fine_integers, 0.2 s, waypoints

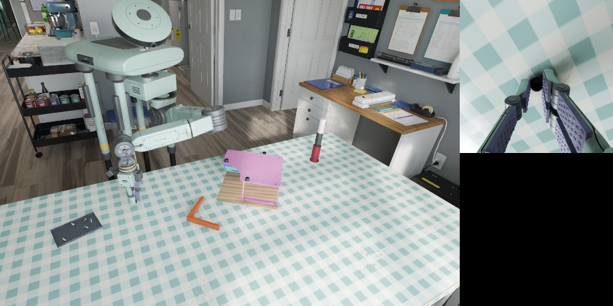R 410 -371 20, 0 0 -100, -50 86 0, 16. Base. Camera 1198 -884 777, -47 71 -52, 83 56 3
41027,-37101,1996,-8201,30277,40,1574,0,0,0

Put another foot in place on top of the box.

41027,-37101,2996,-8197,30289,47,1006,5,21,0
